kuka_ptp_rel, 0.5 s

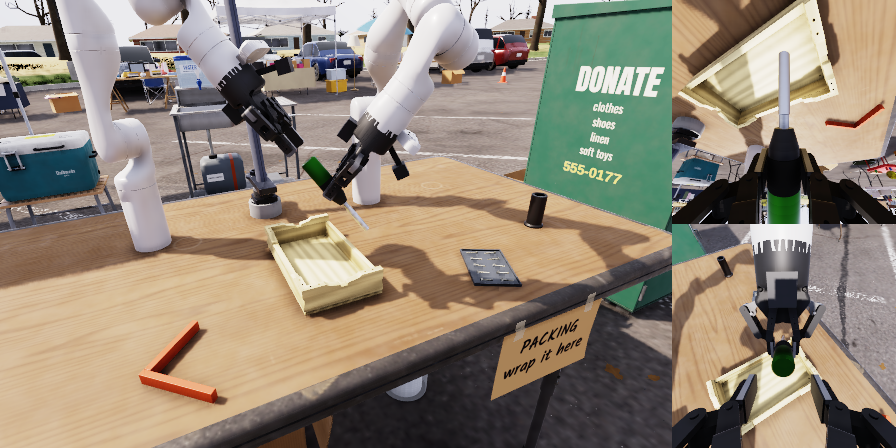R joints 34 3 7 116 -37 33 58, 420 -25 312, 31 53 -79, 86 -51 0, 58. L joints 14 35 0 86 -38 75 -58, 460 45 227, -31 -53 -79, 86 -50 0, 33. Camera 1073 -218 460, -83 35 -43, 41 91 -4

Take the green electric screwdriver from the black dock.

R: PTP_REL {A1 -0.25, A2 5.42, A3 -1.82, A4 -0.05, A5 -5.82, A6 -4.12, A7 5.44}
L: GRIP(22.9)
